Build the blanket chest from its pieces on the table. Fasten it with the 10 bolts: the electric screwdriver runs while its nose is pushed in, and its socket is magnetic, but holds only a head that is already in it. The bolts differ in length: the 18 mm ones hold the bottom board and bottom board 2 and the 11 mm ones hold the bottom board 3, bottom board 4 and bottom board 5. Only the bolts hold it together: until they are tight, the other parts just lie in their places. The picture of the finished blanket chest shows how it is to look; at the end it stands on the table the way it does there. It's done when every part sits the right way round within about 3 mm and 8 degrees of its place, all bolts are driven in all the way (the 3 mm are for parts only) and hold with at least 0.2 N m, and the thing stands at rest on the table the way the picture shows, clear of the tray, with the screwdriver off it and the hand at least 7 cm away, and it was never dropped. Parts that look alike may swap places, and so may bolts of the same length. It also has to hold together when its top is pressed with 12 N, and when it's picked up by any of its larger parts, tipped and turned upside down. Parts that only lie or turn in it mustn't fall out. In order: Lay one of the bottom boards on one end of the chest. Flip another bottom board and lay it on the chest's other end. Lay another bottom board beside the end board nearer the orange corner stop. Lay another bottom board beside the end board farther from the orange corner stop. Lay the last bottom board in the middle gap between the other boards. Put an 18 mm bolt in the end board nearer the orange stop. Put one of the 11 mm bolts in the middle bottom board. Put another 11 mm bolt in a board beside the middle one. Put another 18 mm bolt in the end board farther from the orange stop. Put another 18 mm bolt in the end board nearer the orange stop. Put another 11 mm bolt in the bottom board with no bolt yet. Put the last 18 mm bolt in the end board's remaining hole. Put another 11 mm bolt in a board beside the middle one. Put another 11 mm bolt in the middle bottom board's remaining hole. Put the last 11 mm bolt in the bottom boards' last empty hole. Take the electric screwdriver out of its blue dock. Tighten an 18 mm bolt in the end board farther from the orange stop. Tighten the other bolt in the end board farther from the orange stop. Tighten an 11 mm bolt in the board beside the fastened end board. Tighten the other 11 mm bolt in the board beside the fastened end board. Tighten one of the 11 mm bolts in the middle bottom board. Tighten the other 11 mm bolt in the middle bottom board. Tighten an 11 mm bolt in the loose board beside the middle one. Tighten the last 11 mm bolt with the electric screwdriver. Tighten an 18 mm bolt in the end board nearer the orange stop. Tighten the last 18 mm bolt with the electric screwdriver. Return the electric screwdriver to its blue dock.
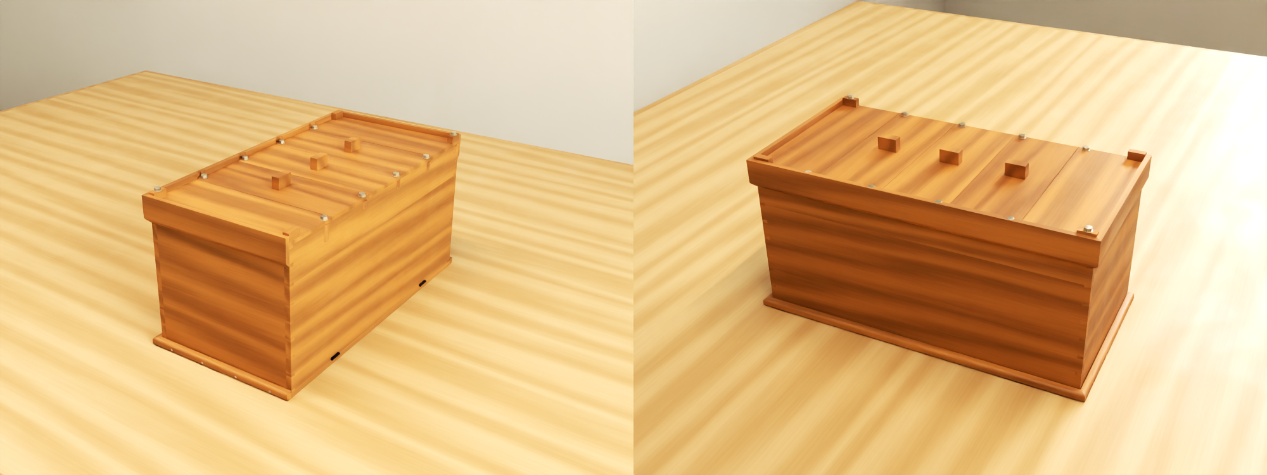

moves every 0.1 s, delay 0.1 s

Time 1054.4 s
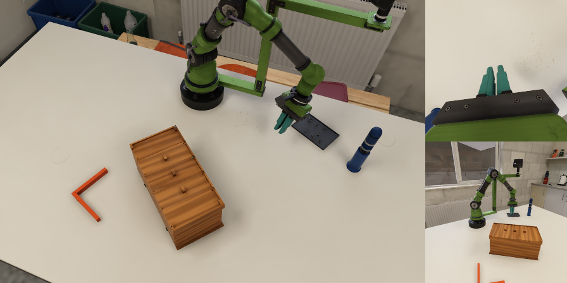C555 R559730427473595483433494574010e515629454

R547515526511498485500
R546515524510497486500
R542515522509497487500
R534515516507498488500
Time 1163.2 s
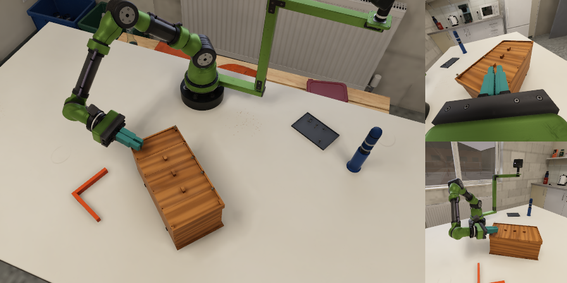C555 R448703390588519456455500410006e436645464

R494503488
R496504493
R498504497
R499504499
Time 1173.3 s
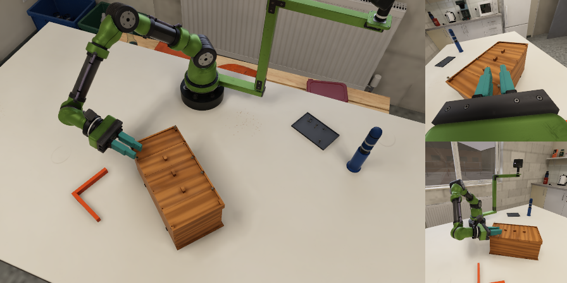C555 R449701383587523456456496411020e436646460

R532483484495497512500
R539489482495497514500
R544494482495497514500
R545499484494496514500
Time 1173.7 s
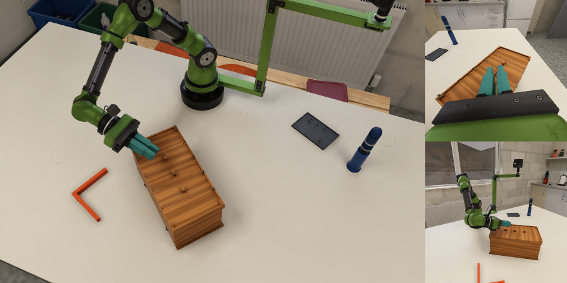C555 R464695376583536458462481409010e448636459

R546502486494495514500
R548502489495495514500
R548502491495495514500
R548502493496495513500
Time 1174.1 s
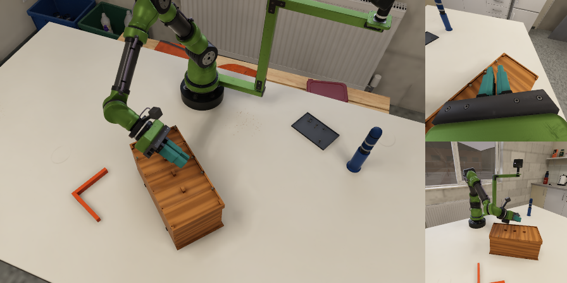C555 R485695371577549460474467409010e461629458

R549502496496495513500
R549502498496494514500
R548501500496493514500
R548501503496493513500
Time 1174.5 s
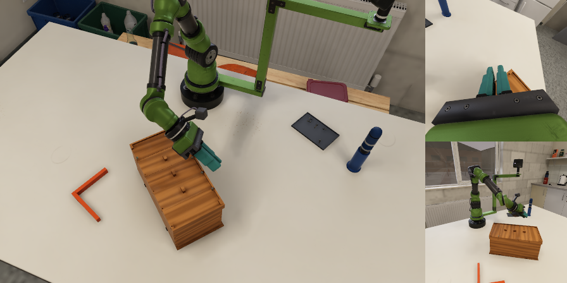C555 R507696369569562463491457410010e472625459

R548501506496493513500
R547502509497492513500
R547502511497492513500
R547501514497492512500
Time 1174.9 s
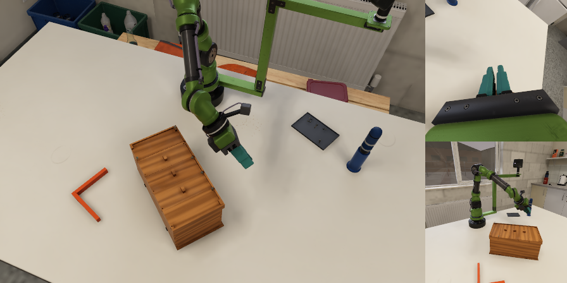C555 R528697372560573467510452413010e482622461

R546501517498491512500
R545502518498491513500
R545501519498491513500
R544501522499491512500
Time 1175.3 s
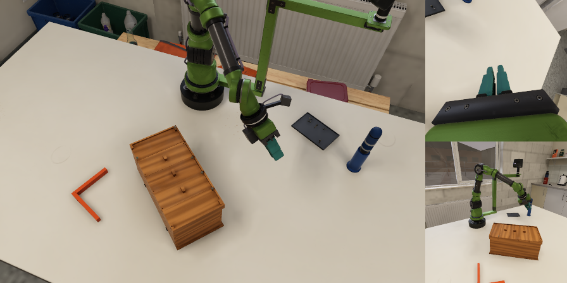C555 R549698380548583471531453418010e489622462

R542502524499491511500
R540502526500490511500
R539503528500490512500
R538506530500490512500
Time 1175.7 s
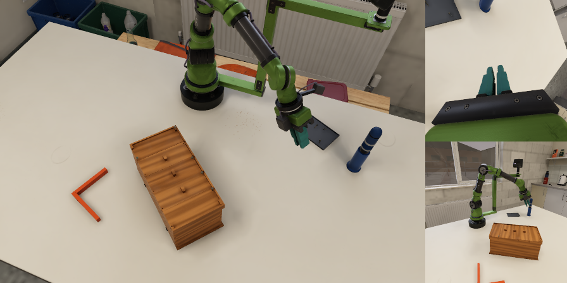C555 R567698391537590476551459424010e496622461

R536511532500490511500
R532517532501489511500
R529522531502489511500
R526528530502489511500
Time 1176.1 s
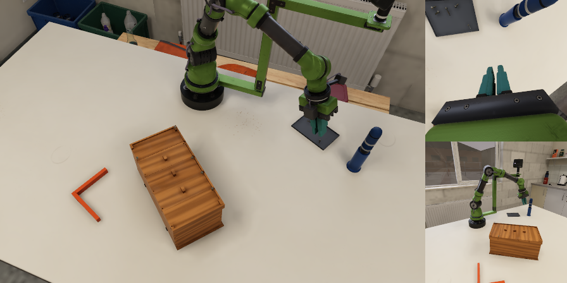C555 R582704405524595482569470434010e506625457

R522533528502489510500e525515484
R518537525502489510500
R515541522503489510500e524523477
R512544518503489510500e522527472
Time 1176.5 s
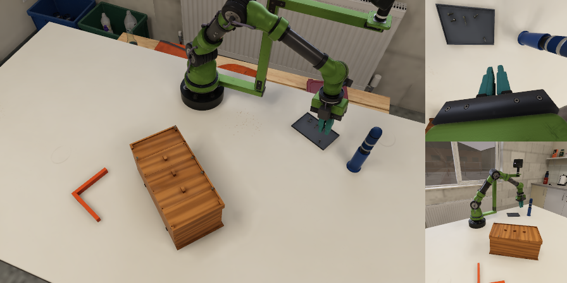C555 R591720417510599488583485446010e517631451

R507544514503490509500e520529473
R505540512503492507500e517526479
R504532509502494505500e513522484
R503522506
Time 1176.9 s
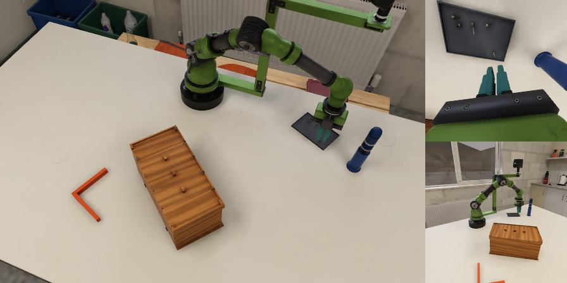C555 R594738423499600493591498458010e526643440

R501513504501498501500e504509493
R500506502
hold
hold
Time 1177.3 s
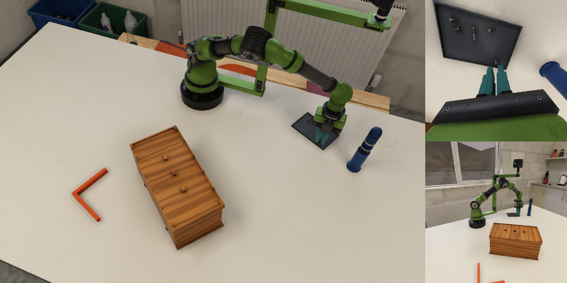C555 R595743425497600494592500460010e529648437

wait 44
R501500501
R502501504
R503504507e501504497
R505506511e503507495
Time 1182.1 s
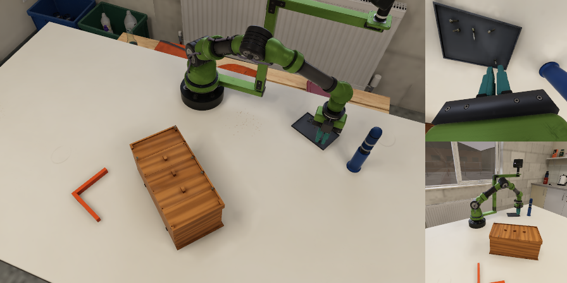C555 R595743425497600494592500460010e529648437

R507507513
R506509512e506507498
R504509508
R501508504e501507495
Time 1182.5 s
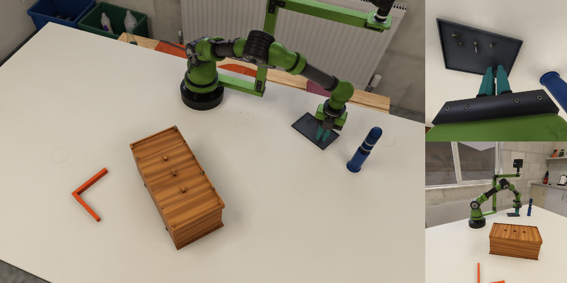C555 R598746430497600494592500460010e531651436

R501506501
R500504500
R500503500
hold
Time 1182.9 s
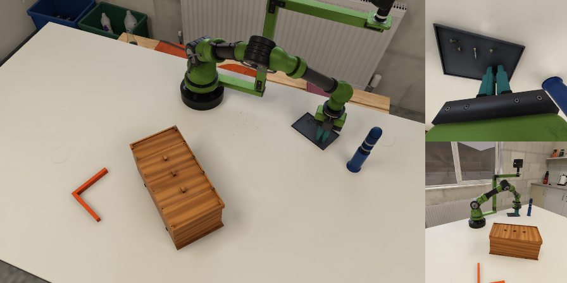C555 R598749431497600494592500460010e532654434

R500501500500500500490
hold
hold
hold
hold
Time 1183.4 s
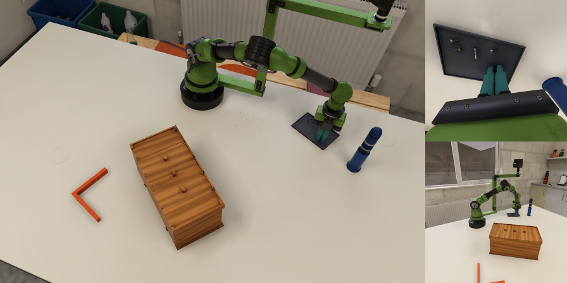C555 R598749431497600494592500460006e532654434

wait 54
R500500500
R500497500
R499493500500499500500
R498489499
R492487497500497503500
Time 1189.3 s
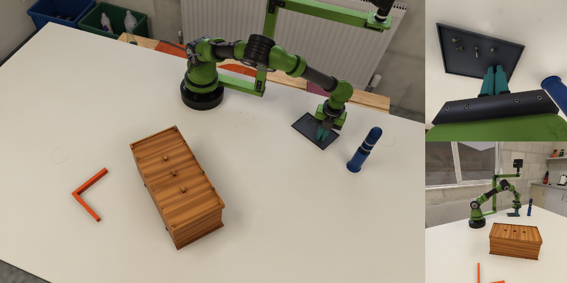C555 R598747431497600494592500461006e531653435

R483485495501493506500
R472484491502488509500e486491497
R462484488504483512500
R455485486505480515500
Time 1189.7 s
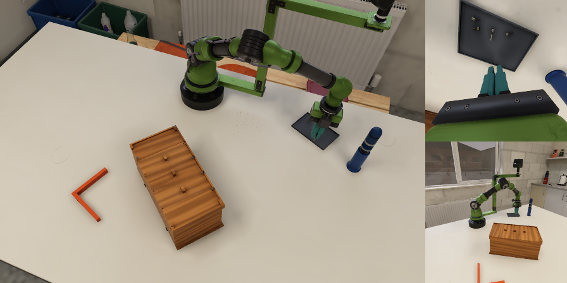C555 R589740428488599494596510474006e527649435

R451485485506479516500
R449484483508479517500
R449484483509479517500
R449484484511479516500
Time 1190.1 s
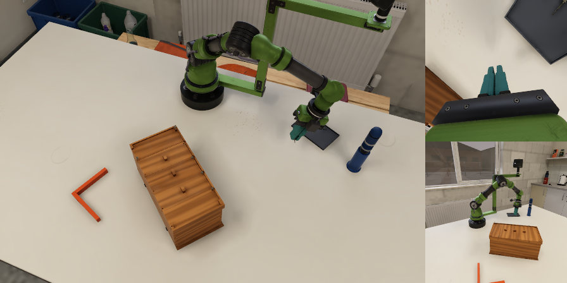C555 R567733421467594497594534507006e520644435

R448483483512480516500e485492502
R448483484513480516500
R448483484513481516500
R449483484514482516500
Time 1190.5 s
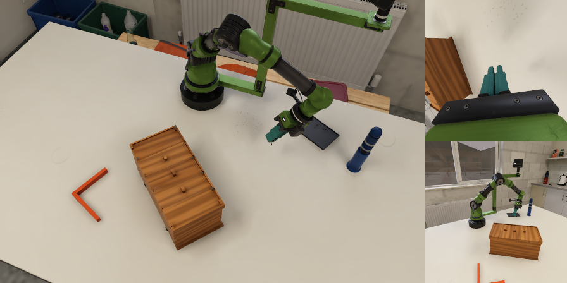C555 R545726414446584500576549542006e513639436

R450482484516482516500
R450482484517483516500
R450482484518484516500
R450481484519485516500
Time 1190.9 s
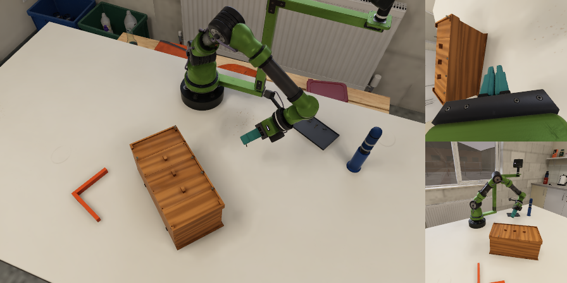C555 R522718407428569502550550571006e509636439

R449481484520486515500
R449481483520487515500
R450481483521488515500
R452482483522490515500e494501497
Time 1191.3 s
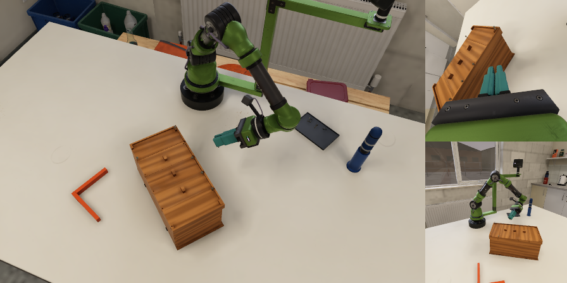C555 R500710399413550504523533592006e506634440

R454484484521491514500
R460489486518493512500
R469493488515494509500
R480498492510496506500
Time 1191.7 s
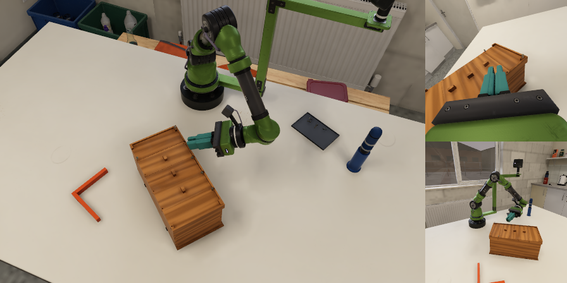C555 R482704393405531505508507599006e504635439

R489502496505498504500
R495502499502499502500
hold
hold
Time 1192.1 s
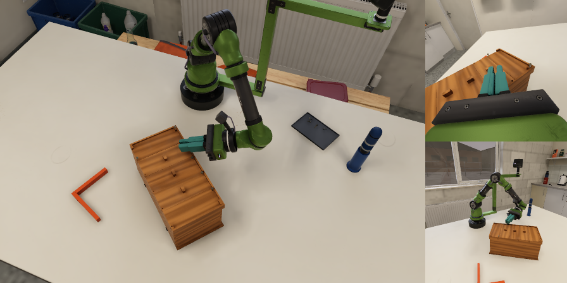C555 R477704391403526504504500600006e504636437

hold
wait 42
R500501503
R500501507
R501501512
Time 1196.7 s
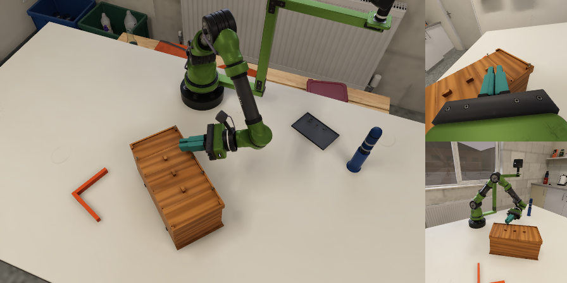C555 R477704392404526504504500600006e504636438

R501501517
R501503515
R500504511
R500505506
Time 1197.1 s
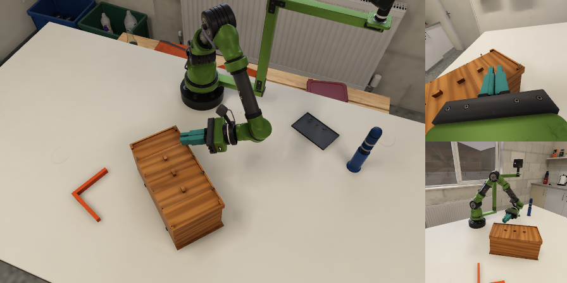C555 R477705398404526504504500600006e504634440

R500505502
R500504501
hold
R500501500
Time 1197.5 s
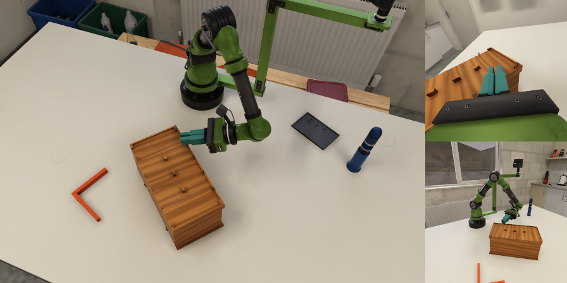C555 R477707399404526504504500600006e504634440

R501501499
R500501500
hold
R499500501
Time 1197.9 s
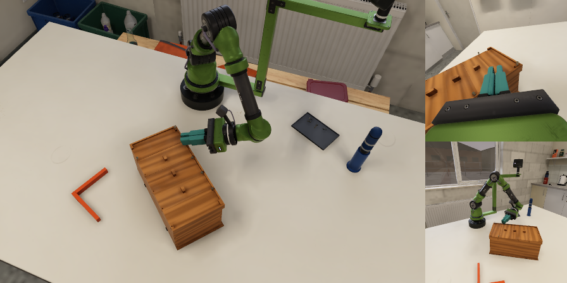C555 R477707399404526504504500600006e504634439

R498500501
hold
R499501499
R500501498
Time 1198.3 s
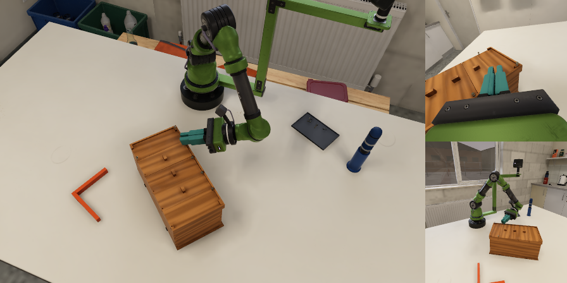C555 R477707400404526504504500600006e503634439

hold
R502500500
hold
hold
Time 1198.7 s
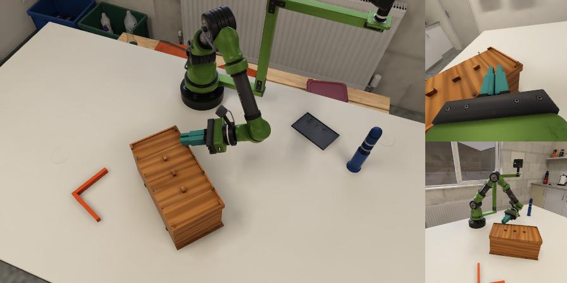C555 R477708399404526504504500600006e504634439

R500500501
R500501502
R499501502
R499500500
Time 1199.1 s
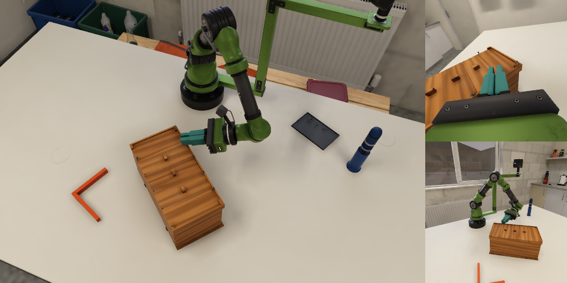C555 R477708400404526504504500600006e504634439

R500500499
hold
hold
hold
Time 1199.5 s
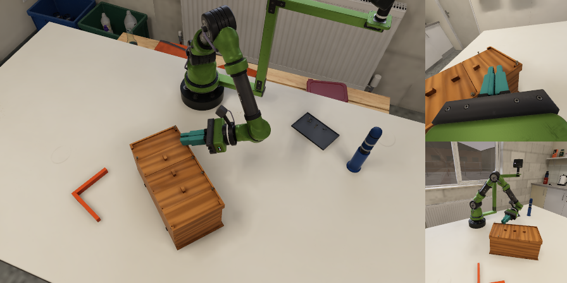C555 R477708400404526504505500600006e504634439

hold
hold
hold
R501500500
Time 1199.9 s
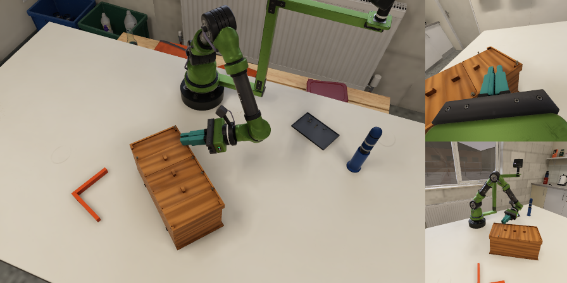C555 R477708400404526504504500600006e504634439

hold
hold
R500501501
hold
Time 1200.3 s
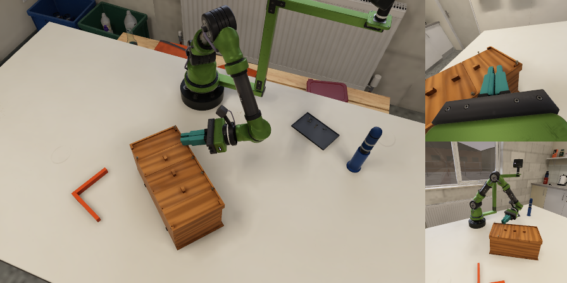C555 R478708400404526504504500600006e504634439

R499501500
hold
hold
R500500499
hold
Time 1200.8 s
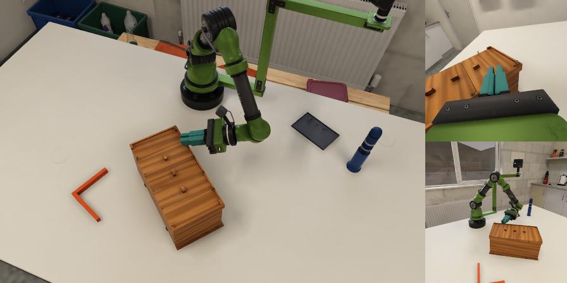C555 R477708400404526504504500600006e504635439

R501500500
hold
hold
hold
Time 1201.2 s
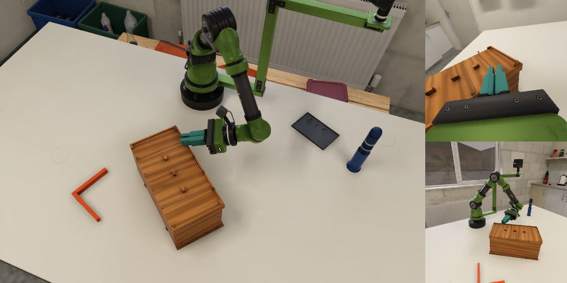C555 R478708399404526504504500600006e504635439

hold
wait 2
R500500500500500500514
hold
hold
